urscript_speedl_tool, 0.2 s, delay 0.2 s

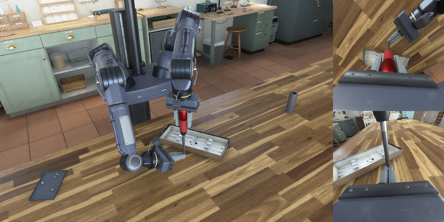R 24 683 743, 83 32 45, 48 0 -88, 1. L 35 526 750, 2 100 6, -94 0 34, 35. Base. Camera 742, -3 53 85, 100 6 0

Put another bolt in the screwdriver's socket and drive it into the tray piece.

speedl(in_tool([0.000, 0.000, 0.000, 0.00, 0.00, 0.00]), a=5) # right
rq_move(255) # right
speedl(in_tool([-0.002, 0.005, 0.000, -0.07, 0.01, -1.29]), a=5) # left
rq_move(197) # left
set_base([0.000, 0.000, 0.00])
